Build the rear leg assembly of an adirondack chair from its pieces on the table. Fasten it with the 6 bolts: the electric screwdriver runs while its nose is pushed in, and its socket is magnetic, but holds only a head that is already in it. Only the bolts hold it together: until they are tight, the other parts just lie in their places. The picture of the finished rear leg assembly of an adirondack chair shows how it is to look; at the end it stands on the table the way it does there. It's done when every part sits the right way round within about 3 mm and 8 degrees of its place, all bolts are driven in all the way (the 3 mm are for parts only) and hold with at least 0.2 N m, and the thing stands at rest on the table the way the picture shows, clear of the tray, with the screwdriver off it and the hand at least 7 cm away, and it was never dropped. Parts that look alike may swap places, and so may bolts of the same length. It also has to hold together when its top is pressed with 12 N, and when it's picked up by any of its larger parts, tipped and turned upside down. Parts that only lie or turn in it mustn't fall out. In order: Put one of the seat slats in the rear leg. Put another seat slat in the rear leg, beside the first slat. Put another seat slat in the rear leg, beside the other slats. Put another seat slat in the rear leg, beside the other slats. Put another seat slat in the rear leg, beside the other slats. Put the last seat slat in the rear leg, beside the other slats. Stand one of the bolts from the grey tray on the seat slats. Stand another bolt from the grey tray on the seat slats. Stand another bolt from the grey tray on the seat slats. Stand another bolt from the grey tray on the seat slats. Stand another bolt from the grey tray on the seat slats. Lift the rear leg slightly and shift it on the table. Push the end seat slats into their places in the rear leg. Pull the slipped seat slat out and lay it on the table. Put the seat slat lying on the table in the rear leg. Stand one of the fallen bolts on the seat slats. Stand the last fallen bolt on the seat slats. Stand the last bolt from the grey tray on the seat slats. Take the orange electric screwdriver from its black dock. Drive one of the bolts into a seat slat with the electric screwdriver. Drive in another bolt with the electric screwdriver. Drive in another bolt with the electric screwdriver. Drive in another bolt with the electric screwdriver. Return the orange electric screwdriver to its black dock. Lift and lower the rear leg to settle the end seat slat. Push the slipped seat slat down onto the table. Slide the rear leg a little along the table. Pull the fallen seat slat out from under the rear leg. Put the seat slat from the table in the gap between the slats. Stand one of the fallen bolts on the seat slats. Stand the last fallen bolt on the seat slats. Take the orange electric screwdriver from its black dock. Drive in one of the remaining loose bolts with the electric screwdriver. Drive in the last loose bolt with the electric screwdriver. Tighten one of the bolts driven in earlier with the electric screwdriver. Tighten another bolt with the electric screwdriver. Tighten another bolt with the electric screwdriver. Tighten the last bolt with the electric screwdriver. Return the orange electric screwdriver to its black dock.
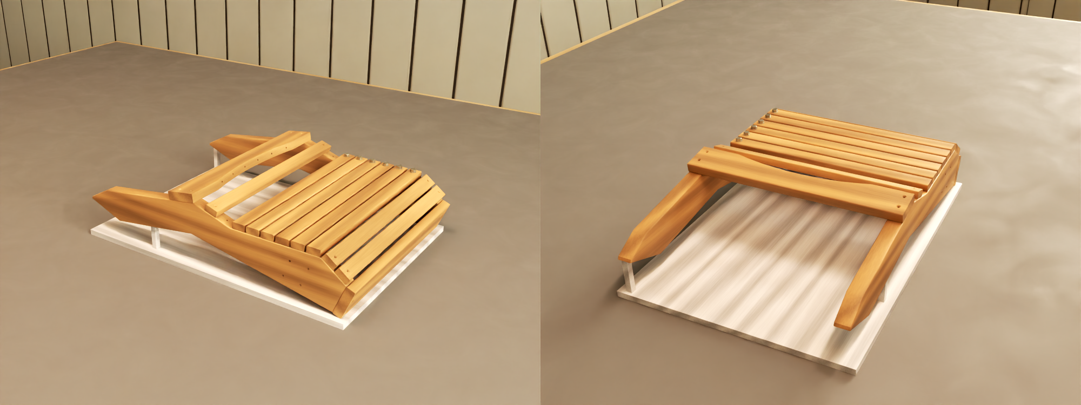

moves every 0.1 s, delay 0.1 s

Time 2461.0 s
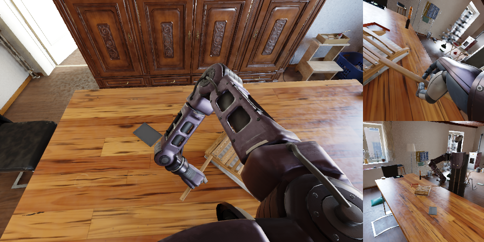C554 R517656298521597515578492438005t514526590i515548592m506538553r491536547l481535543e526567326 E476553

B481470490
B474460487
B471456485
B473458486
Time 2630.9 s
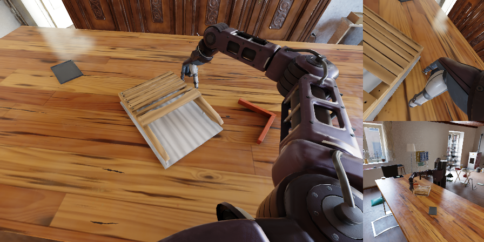C554 R510603374495596472438519576053t512495605i512584606m506536562r492533556l482533550e570557320 E476553

hold
hold
hold
hold
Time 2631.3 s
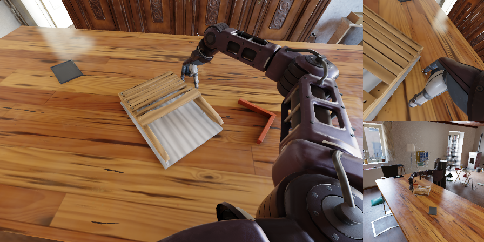C554 R510603374495596472438519576053t512495605i512584606m506536562r492533556l482533550e570557320 E476553

Ri500500499
hold
hold
hold
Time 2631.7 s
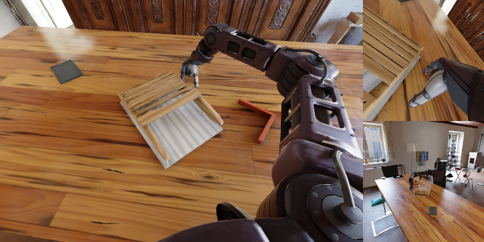C554 R510603374495596472438519576053t512495605i512583605m506536562r492533556l482533550e570557320 E476553

hold
Ri500500501
hold
hold
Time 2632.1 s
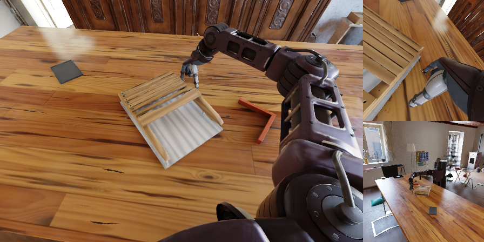C554 R510603374495596472438519576053t512495605i512584605m506536562r492533556l482533550e570557320 E476553

hold
hold
hold
hold
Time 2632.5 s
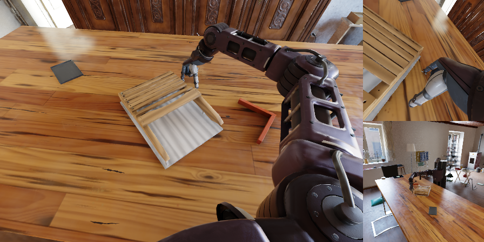C554 R510603374495596472438519576053t512495605i512583606m506536562r492533556l482533550e570557320 E476553

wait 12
R500500498
hold
R500501499
R499501500
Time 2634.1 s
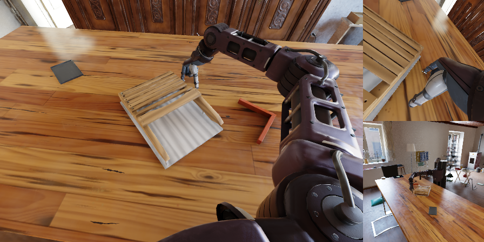C554 R510603374495596472438519576053t512495605i512584606m506536562r492533556l482533550e571557320 E476553

hold
R499501499i500500499
R500499499
hold
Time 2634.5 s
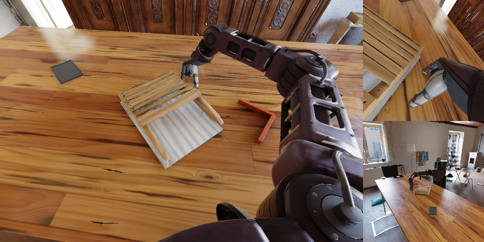C554 R510604374494596472438518576053t512495605i513583606m506536562r492533556l482533550e570558320 E476553

hold
R499500499
hold
hold
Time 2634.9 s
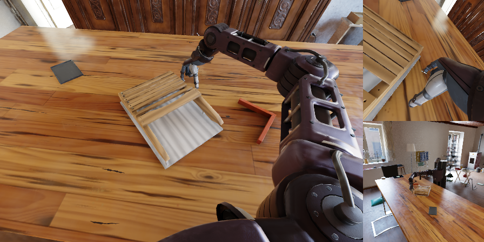C554 R510603374495596472438519576053t512495605i513583605m506536562r492533556l482533550e571557320 E476553

hold
hold
Ri500501501
hold
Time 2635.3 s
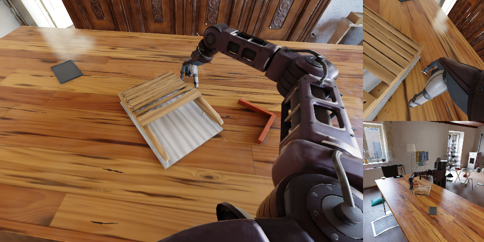C554 R510604374495596472438519576053t512495605i513583605m506536562r492533556l482533550e570557320 E476553

hold
Ri500499500
hold
R499500500
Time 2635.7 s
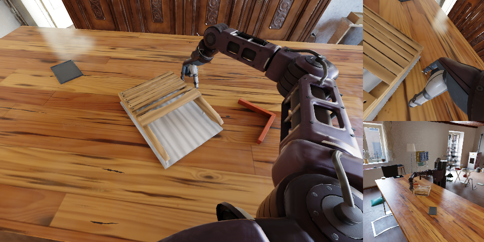C554 R510604374495596472438519576053t512495605i513583606m506536562r492533556l482533550e571557320 E476553

R499500501
R499501502
R499501503i499504498
R498501504i499505498
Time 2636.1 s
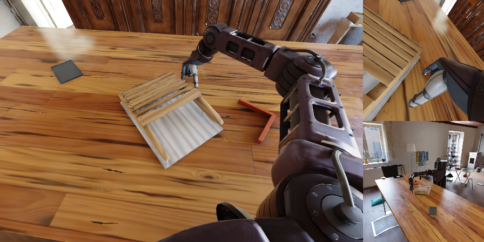C554 R510604375495596472438519576051t512495605i513580607m506536562r492533556l482533550e570558321 E476553

R499501505i499506497
R500501506i499507496
R501501507i499509496
R501500507i499508496
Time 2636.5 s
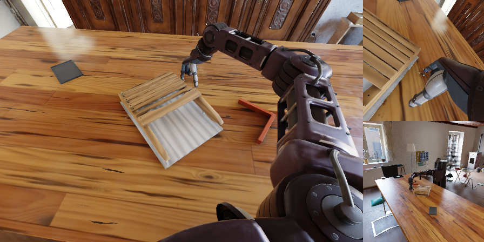C554 R510604377494596472438518576052t512495605i513582606m506536562r492533556l482533550e568558322 E476553

R501501507i499507497
R500500506i499503499
R500500506i499500500
R501500507i499498501
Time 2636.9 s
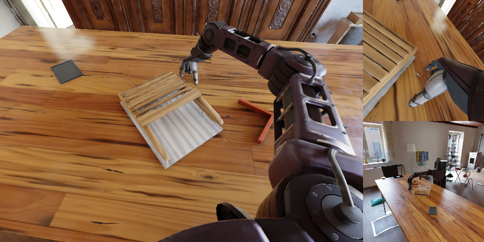C554 R510604380495596472438519576056t512495605i512590602m506536562r492533556l482533550e566558322 E476553

R501500507i499497502
R501501507i499497502
R501499506i499497502
R501498504i499497501
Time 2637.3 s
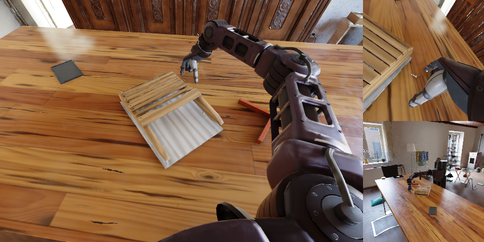C554 R510604383494596472438518576054t512495605i513586605m506536562r492533556l482533550e564558324 E476553

R501495502
R500492499i499498500
R500491497i499498500
R500493497i500499500
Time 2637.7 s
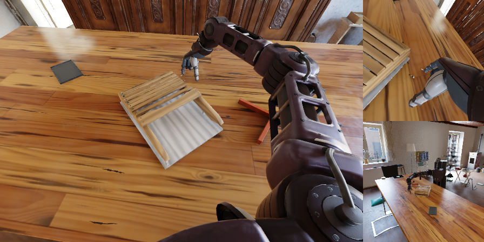C554 R511602384495596472438519576053t512495605i512583605m506536562r492533556l482533550e563557324 E476553

Ri500501500
R500498499i501501500
hold
hold
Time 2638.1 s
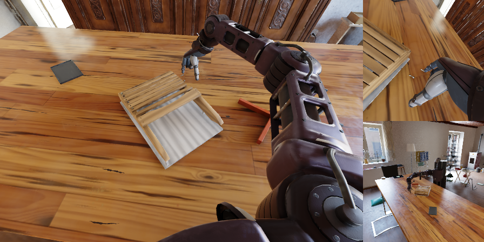C554 R511601383495596472438519576053t512495605i512584605m506536562r492533556l482533550e563557324 E476553

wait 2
R501498499
R502496499
R505493499
R506491498
R508490498
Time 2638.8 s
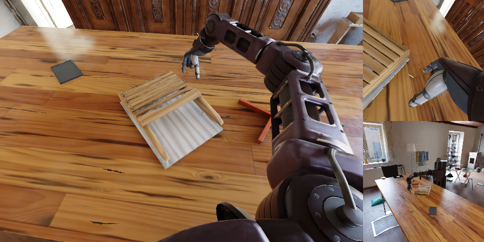C554 R512599383495596472438519576053t512495605i513583605m506536562r492533556l482533550e564556323 E476553

R507490498
R506492499
R504495499
hold
